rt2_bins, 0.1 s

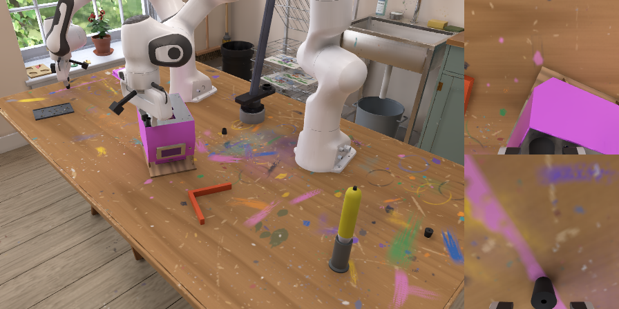R 400 -795 37, 1 0 -100, 50 87 0, 42. L 503 67 203, 0 0 -100, 0 -100 0, 30. Camera 1031 974 735, -58 -61 -54, -73 69 0

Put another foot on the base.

0 128 128 125 128 128 128 123 128 128 134 128 128 128 159
